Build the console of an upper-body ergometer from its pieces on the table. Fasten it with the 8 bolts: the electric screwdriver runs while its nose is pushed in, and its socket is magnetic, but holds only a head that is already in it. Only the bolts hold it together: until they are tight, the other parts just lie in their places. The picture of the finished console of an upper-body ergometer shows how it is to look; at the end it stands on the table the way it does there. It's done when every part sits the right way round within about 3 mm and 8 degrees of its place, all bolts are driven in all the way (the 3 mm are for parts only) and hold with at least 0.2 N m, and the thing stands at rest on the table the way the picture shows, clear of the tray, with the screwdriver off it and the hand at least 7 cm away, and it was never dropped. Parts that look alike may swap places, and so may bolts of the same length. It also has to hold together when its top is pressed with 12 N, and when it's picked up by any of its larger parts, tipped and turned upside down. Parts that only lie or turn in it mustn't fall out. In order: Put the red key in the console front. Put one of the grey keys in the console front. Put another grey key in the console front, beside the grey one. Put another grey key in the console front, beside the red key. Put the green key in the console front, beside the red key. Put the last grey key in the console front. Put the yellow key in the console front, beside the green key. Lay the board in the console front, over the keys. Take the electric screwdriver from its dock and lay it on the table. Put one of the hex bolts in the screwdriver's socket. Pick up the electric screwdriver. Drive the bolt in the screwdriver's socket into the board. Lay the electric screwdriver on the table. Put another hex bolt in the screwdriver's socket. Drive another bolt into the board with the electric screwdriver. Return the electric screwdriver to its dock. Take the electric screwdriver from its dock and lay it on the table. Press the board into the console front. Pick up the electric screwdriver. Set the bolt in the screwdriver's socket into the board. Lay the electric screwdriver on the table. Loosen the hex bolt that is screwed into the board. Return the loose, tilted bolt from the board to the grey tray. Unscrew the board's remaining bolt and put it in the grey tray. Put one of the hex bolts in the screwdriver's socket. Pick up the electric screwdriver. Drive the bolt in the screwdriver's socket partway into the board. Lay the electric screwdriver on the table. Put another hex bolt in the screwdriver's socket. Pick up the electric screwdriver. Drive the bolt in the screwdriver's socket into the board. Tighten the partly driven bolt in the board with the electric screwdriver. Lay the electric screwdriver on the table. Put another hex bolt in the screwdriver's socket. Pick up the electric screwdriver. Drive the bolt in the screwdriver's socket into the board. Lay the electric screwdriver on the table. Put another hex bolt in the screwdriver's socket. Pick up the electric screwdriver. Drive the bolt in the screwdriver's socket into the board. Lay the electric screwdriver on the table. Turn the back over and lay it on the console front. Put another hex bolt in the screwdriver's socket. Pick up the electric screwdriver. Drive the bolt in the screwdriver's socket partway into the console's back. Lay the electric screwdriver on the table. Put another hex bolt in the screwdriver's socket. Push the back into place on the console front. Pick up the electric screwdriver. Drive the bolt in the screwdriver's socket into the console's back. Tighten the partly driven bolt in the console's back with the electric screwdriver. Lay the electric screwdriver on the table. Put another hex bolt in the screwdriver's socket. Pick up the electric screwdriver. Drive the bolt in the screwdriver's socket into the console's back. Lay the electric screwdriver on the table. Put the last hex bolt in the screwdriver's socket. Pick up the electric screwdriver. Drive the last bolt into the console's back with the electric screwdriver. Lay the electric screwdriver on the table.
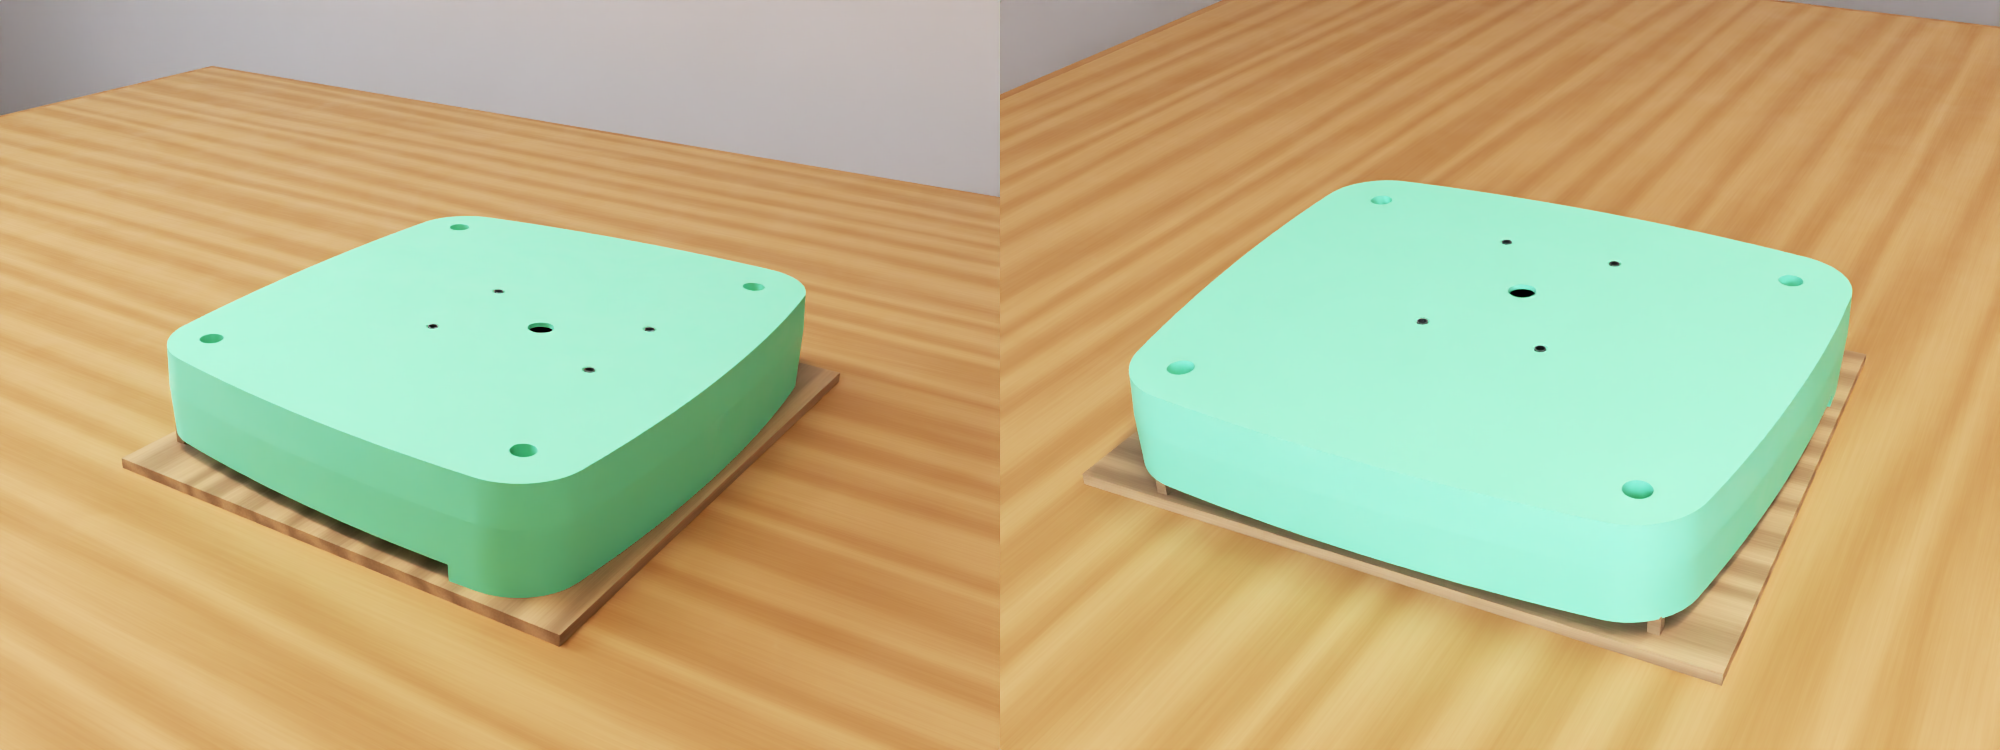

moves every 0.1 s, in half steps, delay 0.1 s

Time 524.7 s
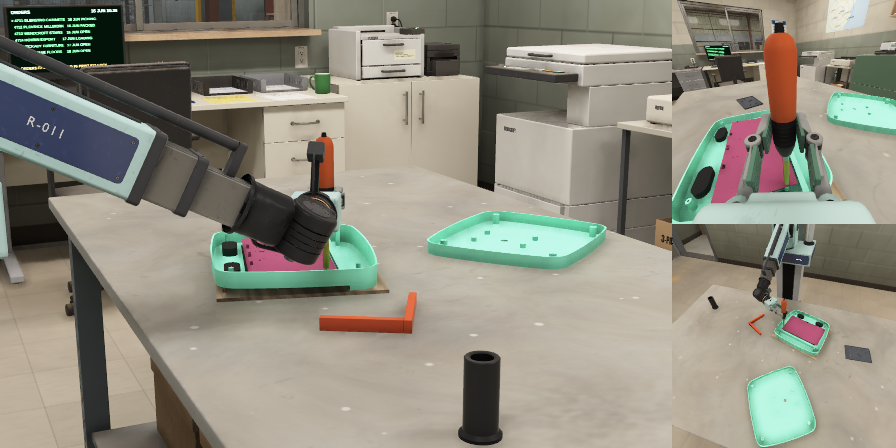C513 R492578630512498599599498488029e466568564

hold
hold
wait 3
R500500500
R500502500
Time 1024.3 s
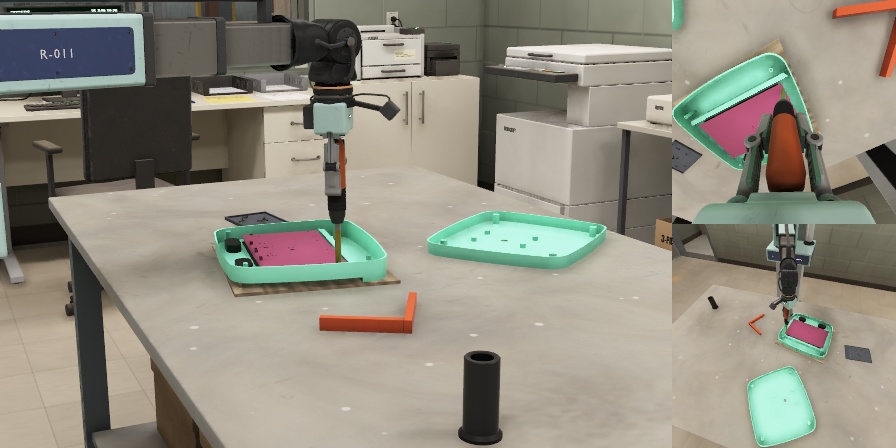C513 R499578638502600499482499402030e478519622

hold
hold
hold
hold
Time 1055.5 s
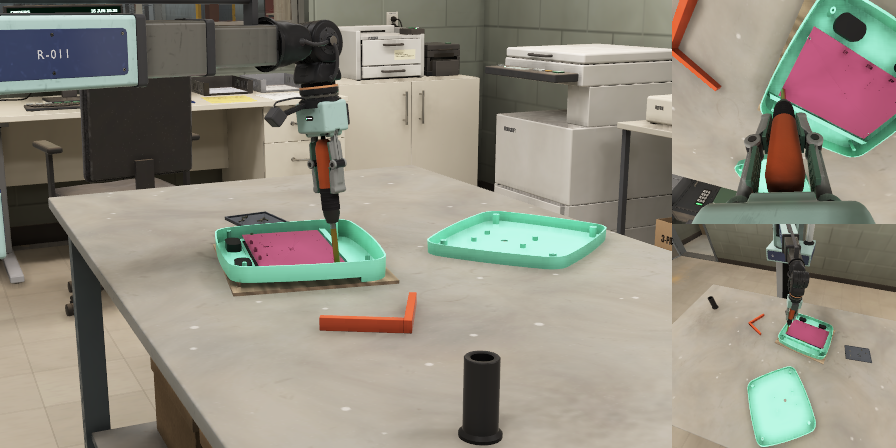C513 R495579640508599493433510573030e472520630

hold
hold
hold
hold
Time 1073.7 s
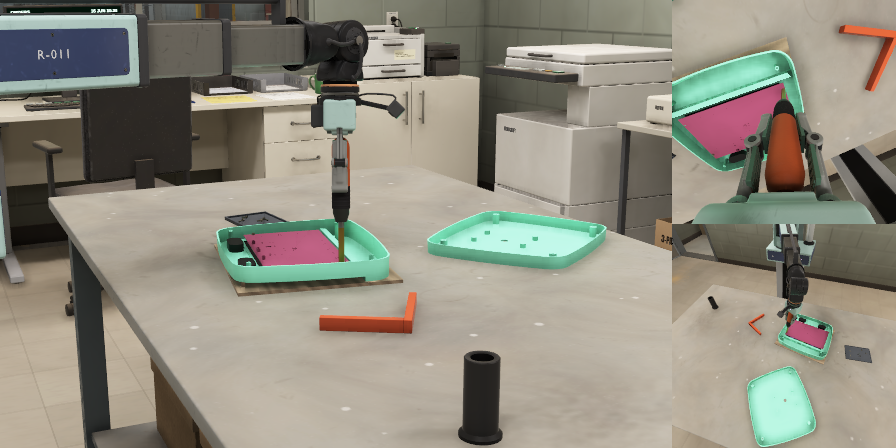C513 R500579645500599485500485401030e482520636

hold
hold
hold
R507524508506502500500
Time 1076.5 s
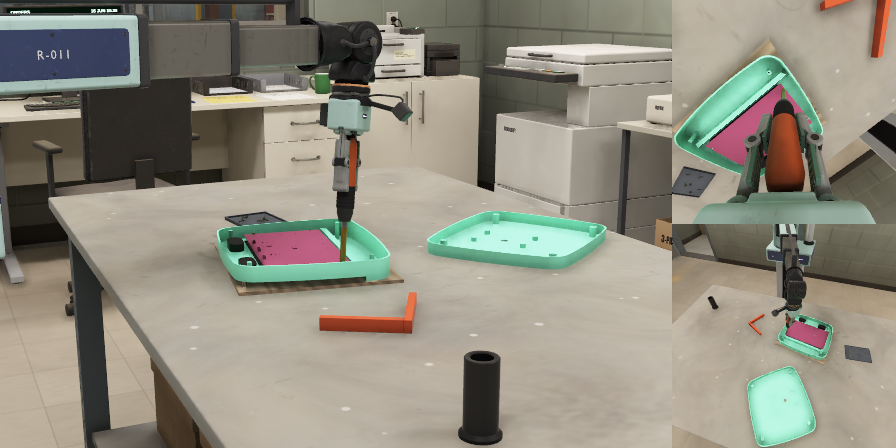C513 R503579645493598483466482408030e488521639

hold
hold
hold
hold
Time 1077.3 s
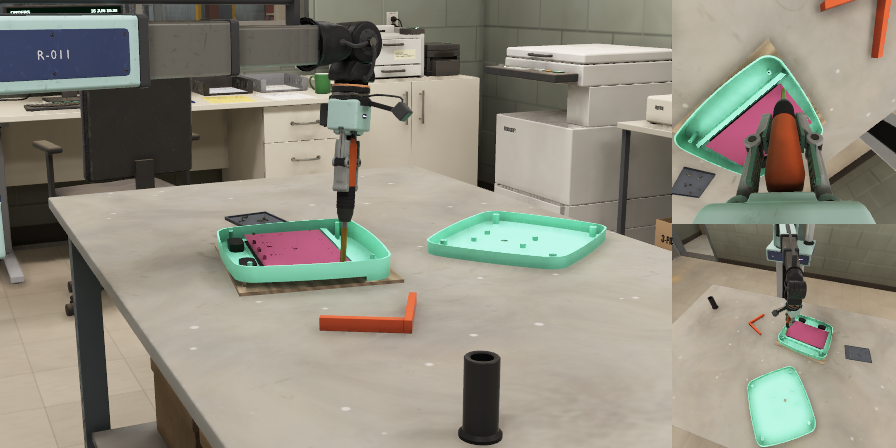C513 R503579645494598483466482408030e488521639

hold
hold
hold
hold
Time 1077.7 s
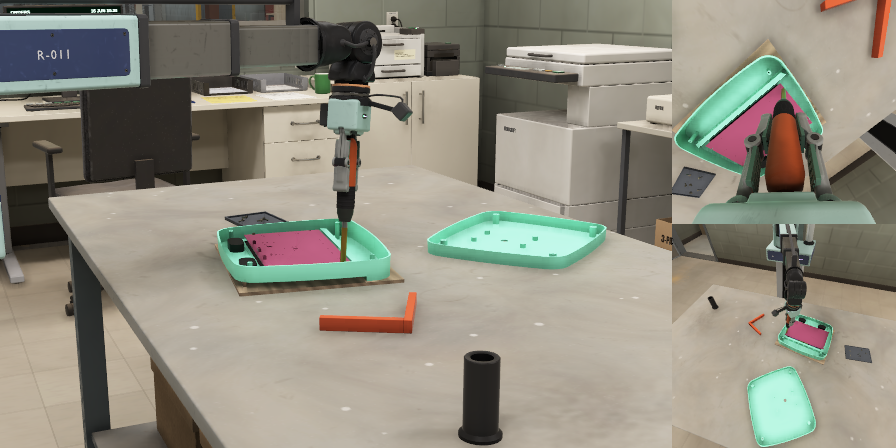C513 R503579645494598483466482408030e488521639

hold
hold
hold
hold
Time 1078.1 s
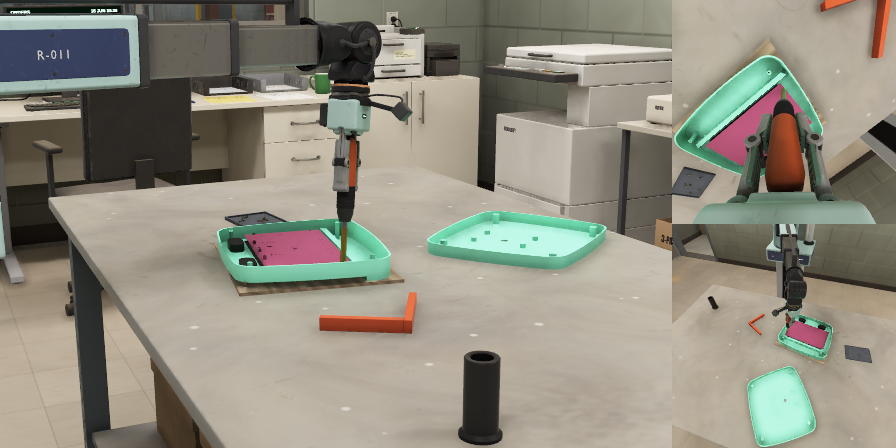C513 R503579645494598483466482408030e488521639

hold
hold
hold
hold
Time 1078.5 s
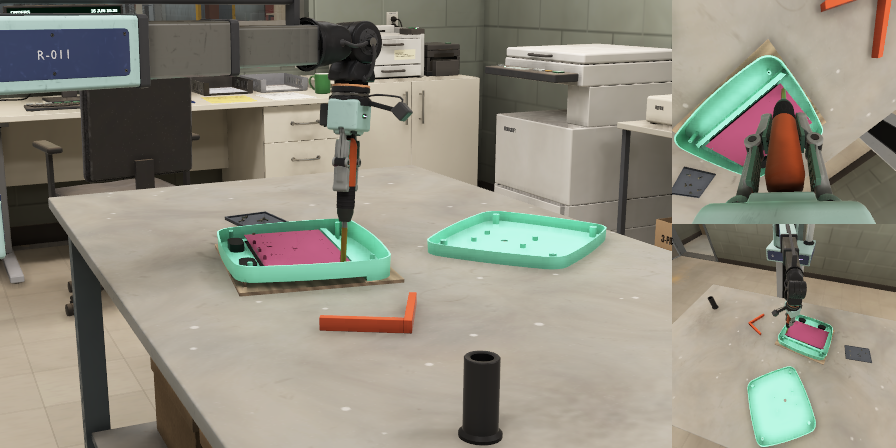C513 R503579645494598483466482408030e488521639

hold
hold
hold
hold
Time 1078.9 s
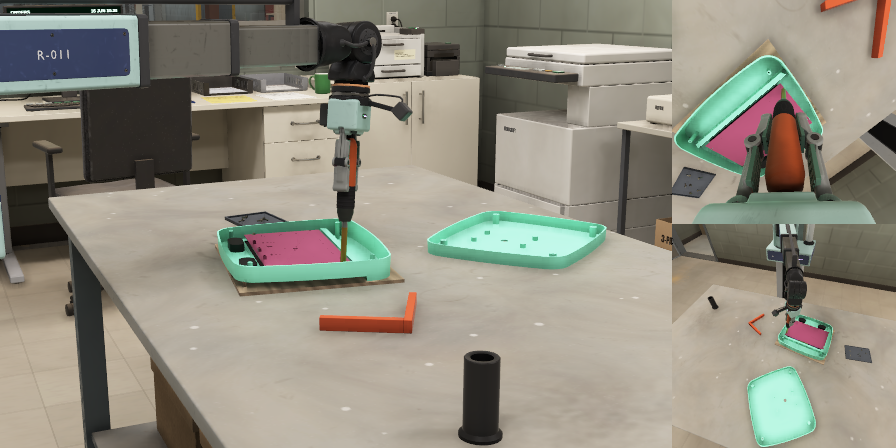C513 R503579645494598483466482408030e488521639

hold
hold
hold
hold
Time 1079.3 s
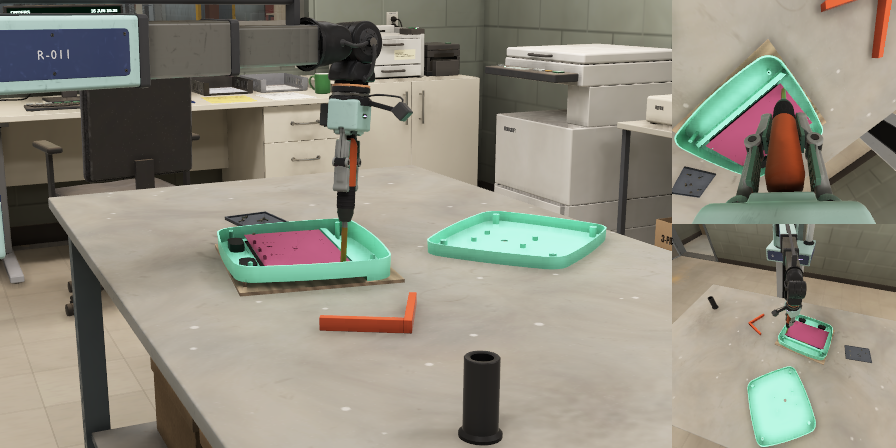C513 R503579645494598483466482408030e488521639

hold
hold
hold
hold
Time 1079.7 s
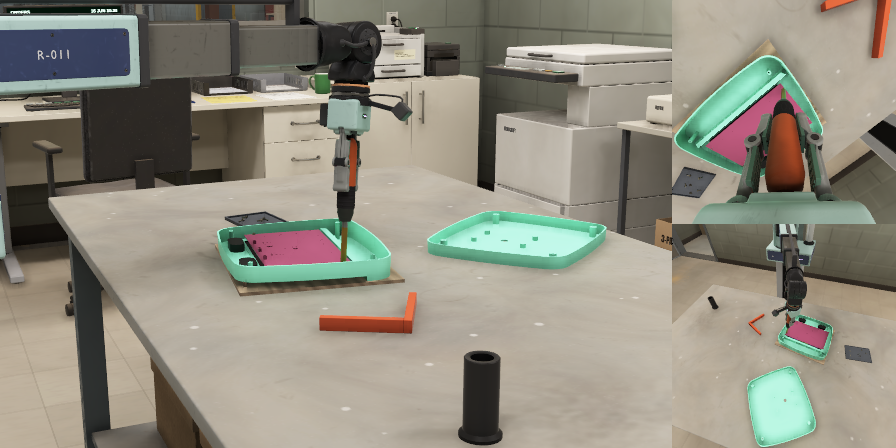C513 R503579645494598483466482408030e488521639

hold
hold
hold
hold
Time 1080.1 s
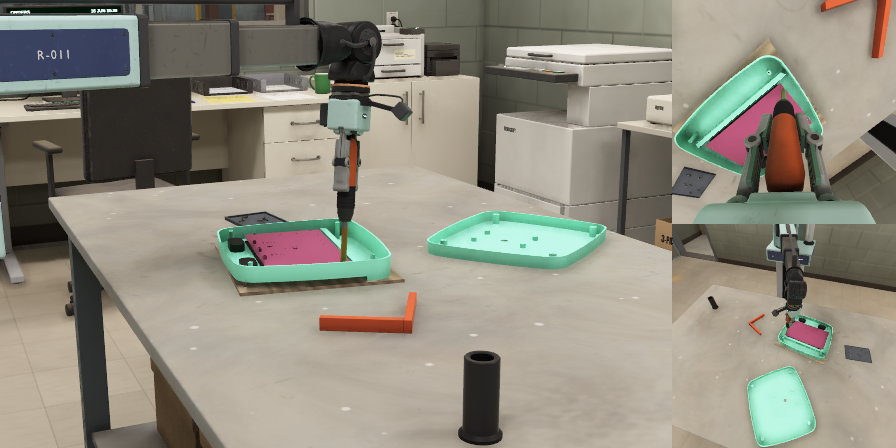C513 R503579645494598483466482408030e488521639

R511524517493498503500
R505524519494494500500
R502524521491488499500
R496524523490482495500
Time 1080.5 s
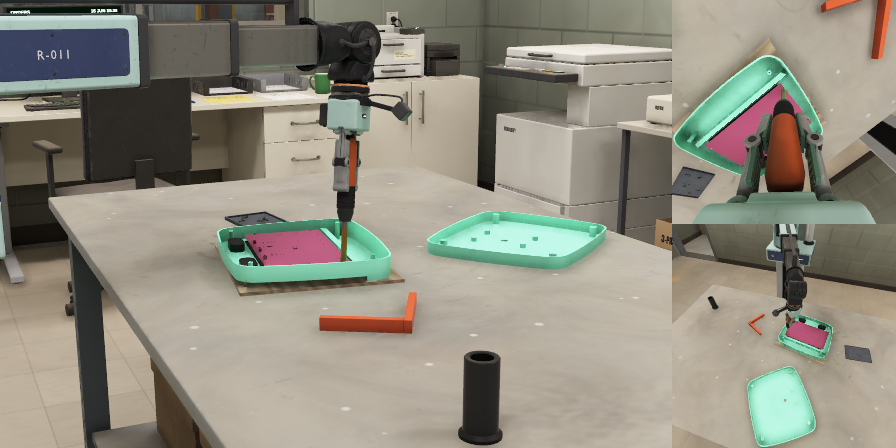C513 R503579646494598483468482407030e487521639

R490524523491476493500
R487524522490476491500
R486522520493478492500
R489522517494480491500
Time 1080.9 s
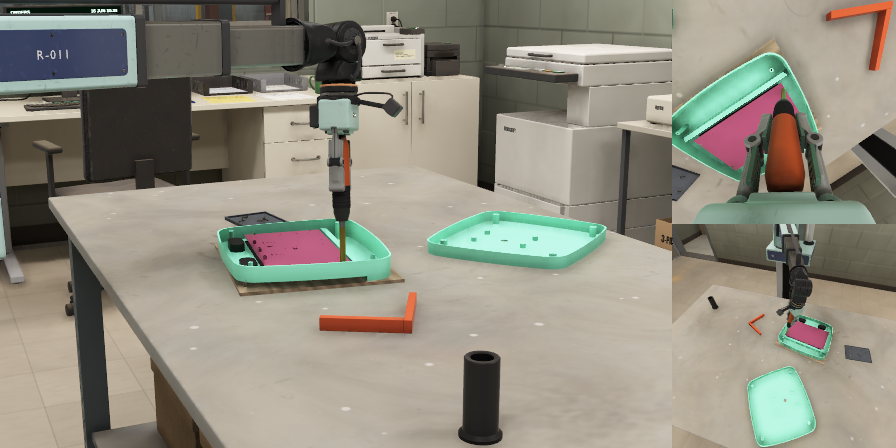C513 R500580646502598480478481404030e482521640

R491522514497480493500
R489524511499480492500
R487522510501482491500
R491522510500484494500
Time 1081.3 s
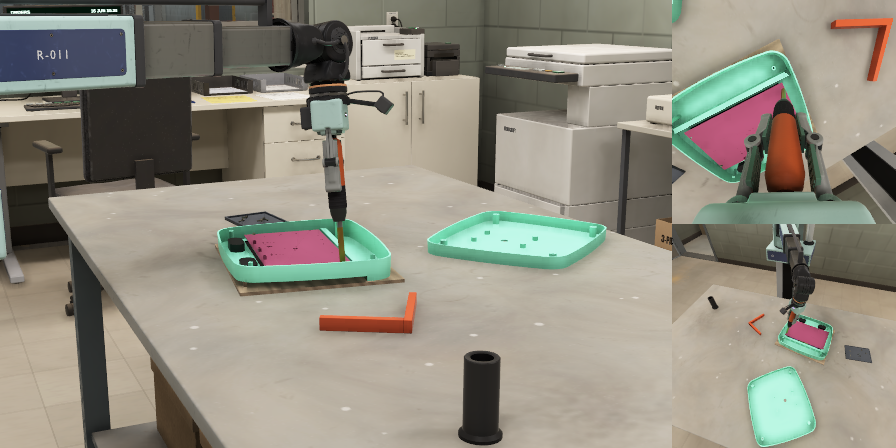C513 R498580646507598481487482403030e476521640

R497522514497490497500
R505522519493496505500
R510522520494500507500
R514522520493500509500
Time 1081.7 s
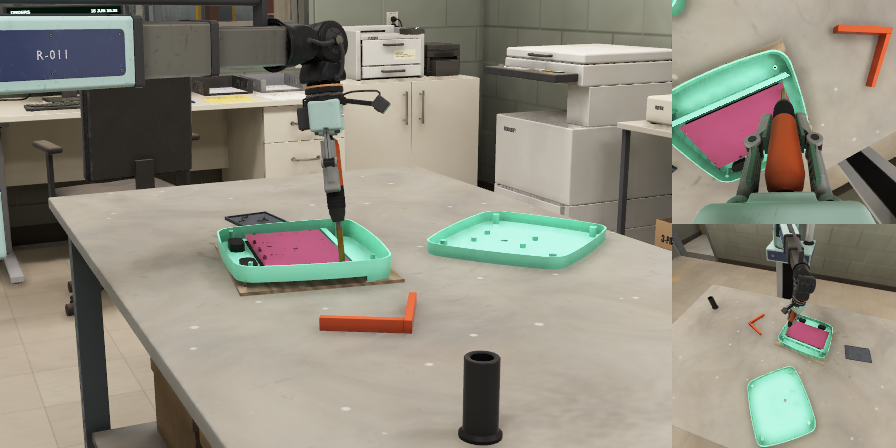C513 R498580646508598481493482402030e474521639

R516522519494500511500
R518522519494500511500
R515522518495500510500
R520522518495500510500
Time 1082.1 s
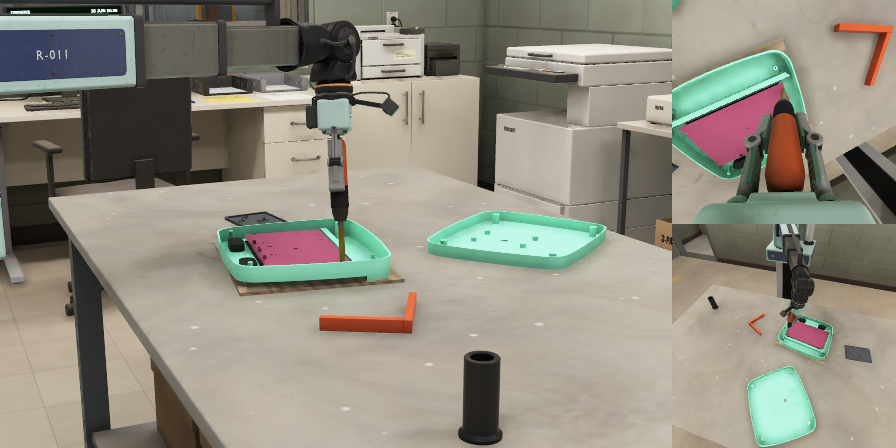C513 R499580647503598480493480402030e480521641

R522524517495500515500
R524524517497500514500
R521524515496500512500
R520524512495500515500
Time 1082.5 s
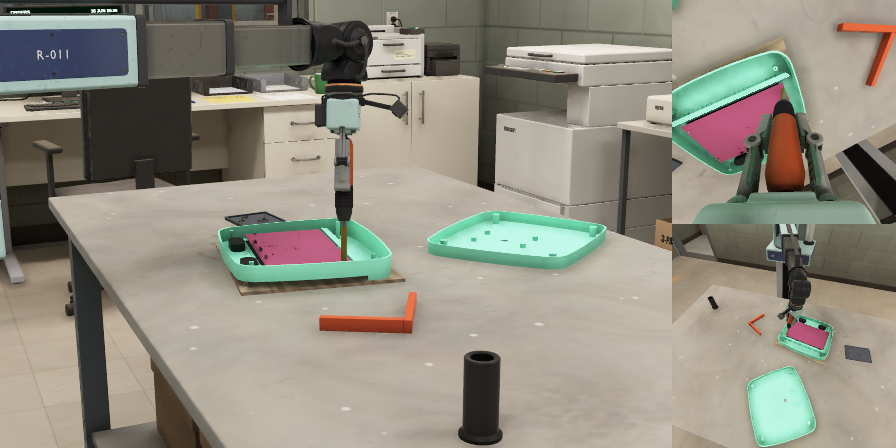C513 R502580647498598481494481402030e484521641

R523524508498502516500
R524524508498502518500
R523526504500502517500
hold
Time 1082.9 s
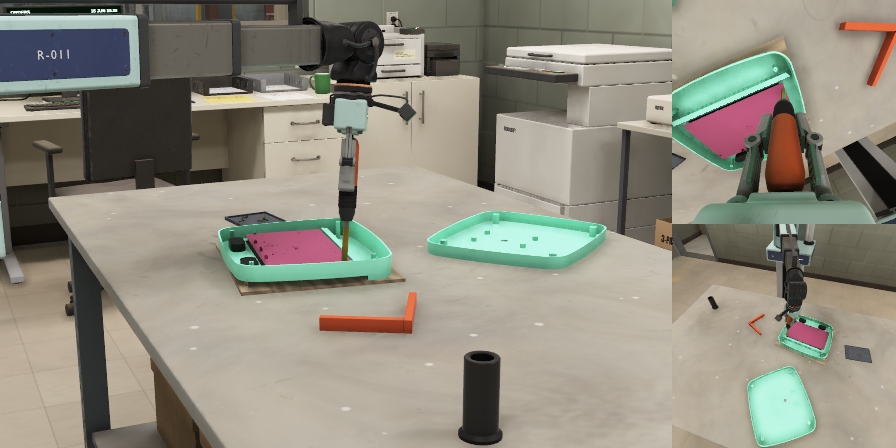C513 R503579646493598483495483402030e489521640

R511524511494500507500
R504524516493500503500
R500524517491500499500
R497524519490498497500
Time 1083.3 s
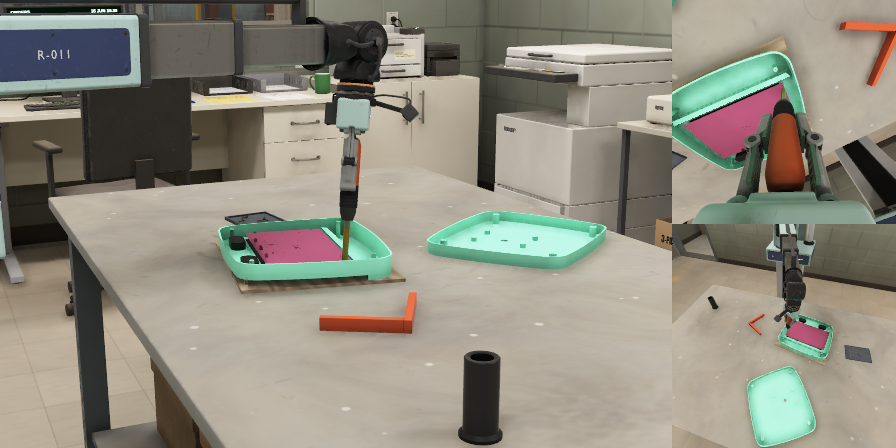C513 R504579646493598483495483402030e490521639

R497522519490498495500
R494522517489498494500
R494522517491500493500
R491522514491498493500
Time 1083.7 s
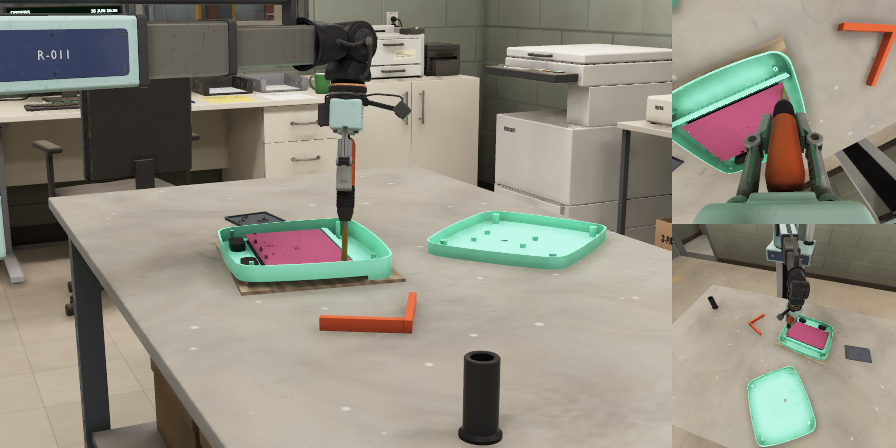C513 R502580647497598481494481402030e486521641

R491522514492498490500
R490522513494498491500
R488522509496498491500
R491522510497500493500
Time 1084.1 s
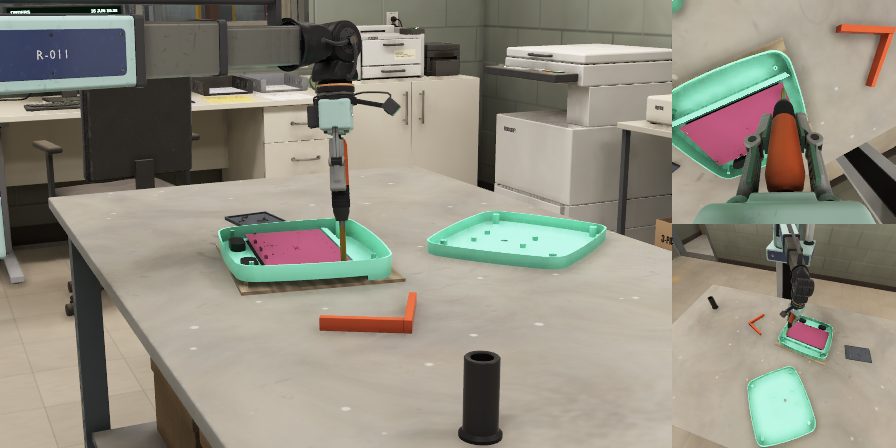C513 R500580647504598481493481402030e480521641

R488522509496498491500
R487522505500498489500
R484522504501498487500
R489522504
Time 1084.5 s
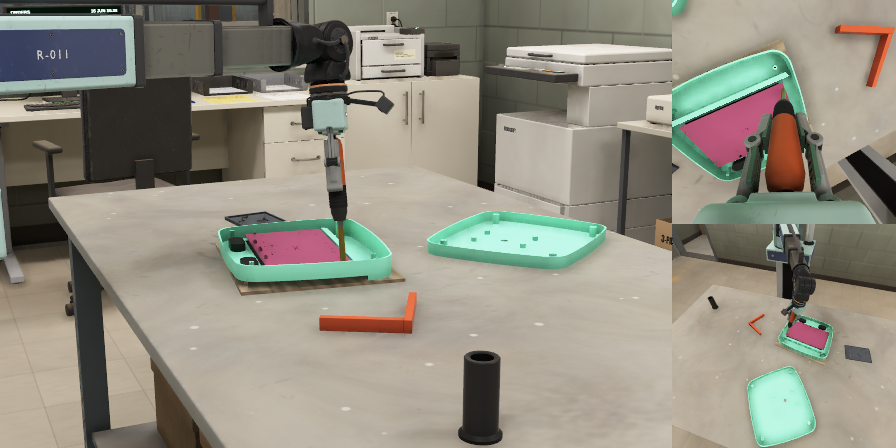C513 R498579647509598482493482402030e476521640

R499522509496500500500
R508522514492500507500
R515522516490502513500
R515522516492502512500
